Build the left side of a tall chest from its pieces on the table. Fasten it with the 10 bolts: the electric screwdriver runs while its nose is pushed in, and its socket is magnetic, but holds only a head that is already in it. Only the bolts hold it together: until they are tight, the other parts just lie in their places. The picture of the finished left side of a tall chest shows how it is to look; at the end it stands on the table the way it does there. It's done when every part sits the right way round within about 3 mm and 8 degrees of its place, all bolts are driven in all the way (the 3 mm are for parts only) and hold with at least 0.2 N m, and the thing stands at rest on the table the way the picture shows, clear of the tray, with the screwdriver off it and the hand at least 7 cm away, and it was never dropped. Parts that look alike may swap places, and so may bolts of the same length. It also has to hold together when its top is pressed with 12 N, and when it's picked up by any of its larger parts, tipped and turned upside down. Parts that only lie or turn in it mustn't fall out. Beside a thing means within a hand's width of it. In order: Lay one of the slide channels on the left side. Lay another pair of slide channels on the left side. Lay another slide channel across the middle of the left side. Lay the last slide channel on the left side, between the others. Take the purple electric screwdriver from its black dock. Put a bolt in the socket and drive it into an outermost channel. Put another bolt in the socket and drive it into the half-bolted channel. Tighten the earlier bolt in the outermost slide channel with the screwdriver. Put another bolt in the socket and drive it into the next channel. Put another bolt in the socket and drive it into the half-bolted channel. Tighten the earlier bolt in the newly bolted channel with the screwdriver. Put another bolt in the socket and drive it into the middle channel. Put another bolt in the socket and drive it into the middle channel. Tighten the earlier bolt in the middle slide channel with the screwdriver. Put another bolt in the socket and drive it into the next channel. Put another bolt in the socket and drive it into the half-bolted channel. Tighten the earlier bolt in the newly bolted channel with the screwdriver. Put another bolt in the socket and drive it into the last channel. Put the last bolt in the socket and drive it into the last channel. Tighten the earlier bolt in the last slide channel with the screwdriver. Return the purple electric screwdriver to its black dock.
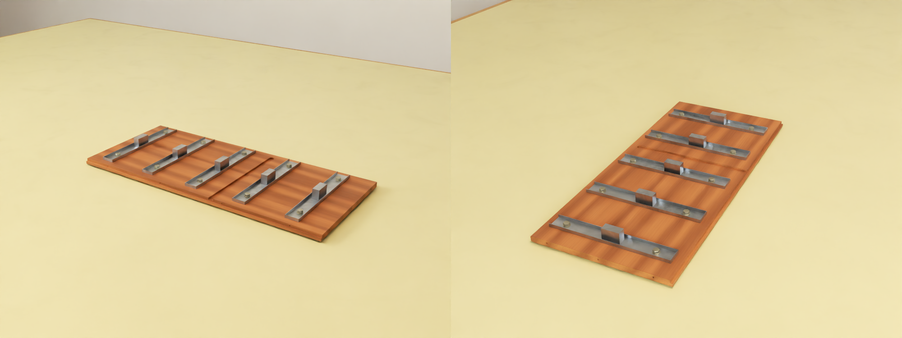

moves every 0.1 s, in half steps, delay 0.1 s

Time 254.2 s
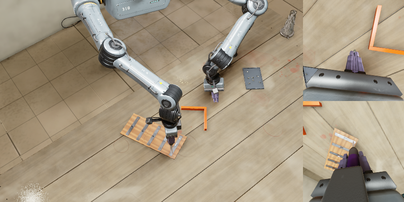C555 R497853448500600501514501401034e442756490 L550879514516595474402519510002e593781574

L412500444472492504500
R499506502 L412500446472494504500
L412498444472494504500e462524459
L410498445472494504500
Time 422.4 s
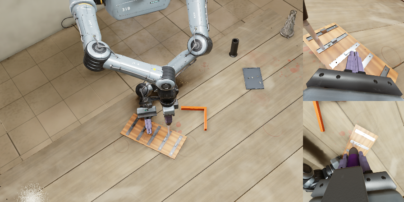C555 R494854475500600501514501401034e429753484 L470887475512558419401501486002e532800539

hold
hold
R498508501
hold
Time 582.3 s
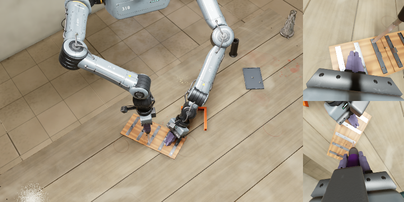C555 R470849463501600500518500402034e407744480 L491888460449576459439502579002e557791542

R501442498500502500500 L500500500
R501434498500506500500e489458501 L499490502
R498440499500506500500 L491476503499500502500
R501458498 L475466507497500503500
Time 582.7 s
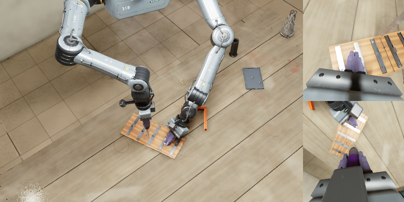C555 R470836463501600500515500401034e404736481 L490885460449576459439501579002e558790542

R500478500500502500500 L453470517496500505500
R500490500 L434476524495500509500
L435482522495500509500
L445484515496500505500
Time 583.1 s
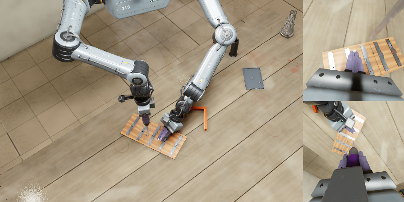C555 R470833463501600500514500401034e404734481 L478880465445572457439501579002e559791544

L460484502497500503500
L472488496
L485492493
hold
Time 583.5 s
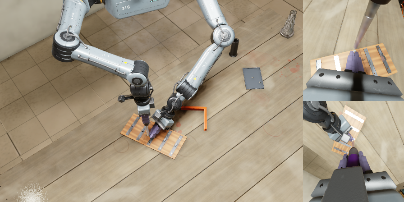C555 R470833463501600500514500401034e404734481 L471877465444570456439501579002e557792543

L501498498
hold
L500500500
R500498500
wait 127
L500498500
L501494498
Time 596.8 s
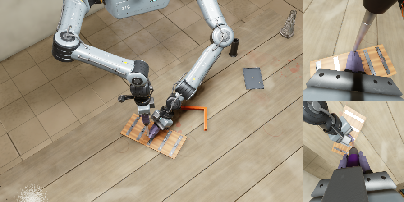C555 R470833463501600500514500401034e404734481 L471877465444570456439501579002e557791543

L501492496
L501492496
L499494498
L500494500
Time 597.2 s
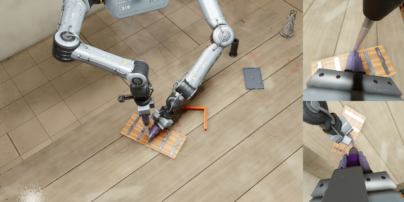C555 R470833463501600500514500401034e404734481 L471875464444570456439501579002e557791542

L500494500
hold
L498498499
hold
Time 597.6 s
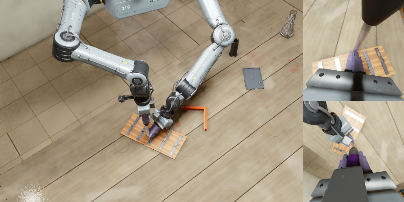C555 R470833463501600500514500401034e404734481 L471875464444570456439501579002e557790542

hold
hold
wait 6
R502498501500470500500 L500498500
R502498501500430500500
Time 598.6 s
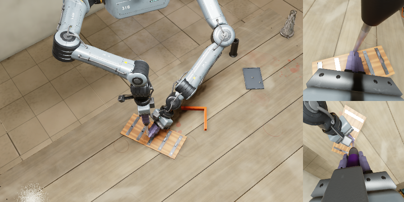C555 R470833463500600500523500403034e404734481 L471874464444570456439501579002e557790542

R500498500501412498500e507476504 L502496499
R500498500500408500500
R500498500500406500500
R500498500502406501500 L498498499
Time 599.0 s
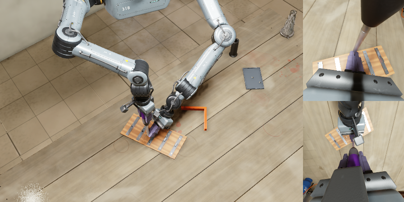C555 R470833463500600500581500441034e406729482 L472874464444570456439501579002e558791542

R500500500502406501500e515474505
R500500500500406500500
R502498501500406500500 L501498498
R499498502500406500500e503494503
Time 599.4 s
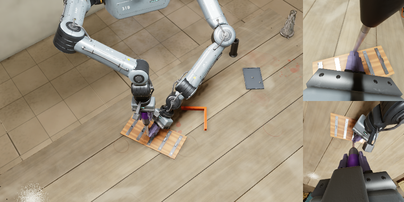C555 R470833463499600500599501510034e410724483 L471874464444570456439501579001e558790542

R499498502501434498500
R499500502502474499500
hold
hold
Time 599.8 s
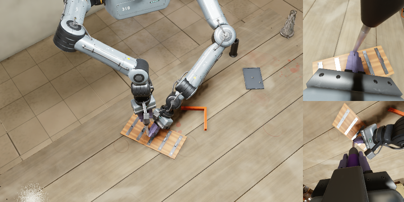C555 R470833464499600500592501539034e409724483 L472874464444571456439501579001e558791542

hold
hold
hold
hold
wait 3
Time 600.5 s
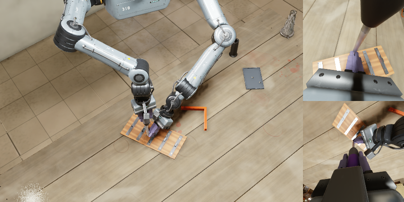C555 R470833464499600500592501539034e409724483 L471874464444571456439501579001e558791542

hold
hold
hold
hold
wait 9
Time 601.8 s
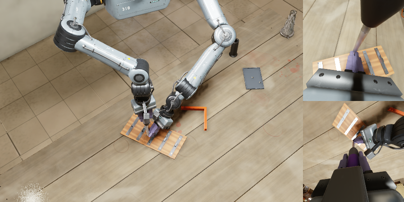C555 R470833464499600500592501539034e409724483 L471874464444571456439501579001e558791542

hold
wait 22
L500498500
hold
hold
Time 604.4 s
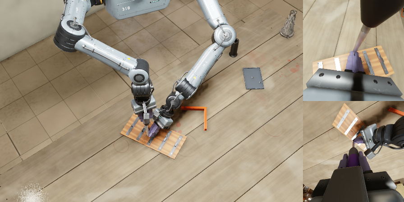C555 R470833464499600500592500539034e409724483 L471874464444571456439501579001e558791542

R500500500
hold
hold
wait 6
L501500498498500501514
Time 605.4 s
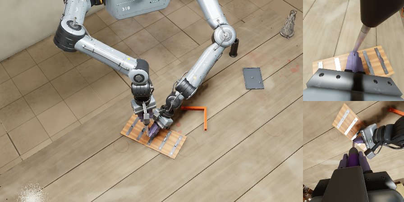C555 R470833464499600500592500539034e409724483 L471874464444571456439501579001e558791542

L501500498498500501509
L500500500500500500500
hold
hold
